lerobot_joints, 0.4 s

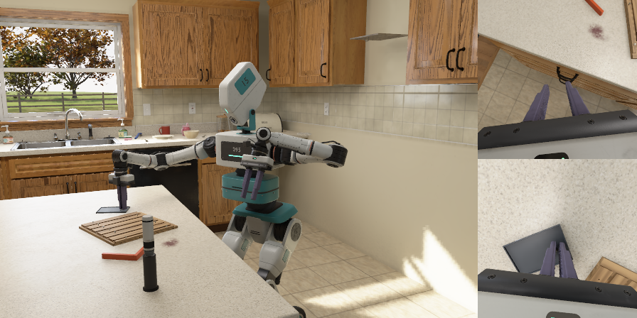R joints 51 61 -36 82 70 -105 0, 473 -476 19, 0 0 -100, -18 98 0, 8. L joints 104 69 -79 132 -93 93 62, 419 268 171, 42 0 -91, 0 -100 0, 40. Torso joints 227. Base. Camera 1758 1255 594, -78 -60 -16, -61 79 -1
{"right_j1.pos": 51.3, "right_j2.pos": 61.3, "right_j3.pos": -36.1, "right_j4.pos": 82.4, "right_j5.pos": 69.6, "right_j6.pos": -105.4, "right_j7.pos": -0.5, "right_grip.pos": 7, "left_j1.pos": 103.7, "left_j2.pos": 69.4, "left_j3.pos": -79.0, "left_j4.pos": 132.0, "left_j5.pos": -92.8, "left_j6.pos": 92.9, "left_j7.pos": 62.0, "left_grip.pos": 31, "t1.pos": 227.2, "forward.pos": 0.0, "left.pos": 0.0, "turn_left.pos": 0.0}

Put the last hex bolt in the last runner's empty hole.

{"right_j1.pos": 51.0, "right_j2.pos": 61.4, "right_j3.pos": -36.1, "right_j4.pos": 82.5, "right_j5.pos": 69.5, "right_j6.pos": -105.0, "right_j7.pos": -0.4, "right_grip.pos": 7, "left_j1.pos": 103.7, "left_j2.pos": 69.4, "left_j3.pos": -79.0, "left_j4.pos": 132.0, "left_j5.pos": -92.8, "left_j6.pos": 92.9, "left_j7.pos": 62.0, "left_grip.pos": 31, "t1.pos": 227.1, "forward.pos": 0.0, "left.pos": 0.0, "turn_left.pos": 0.0}
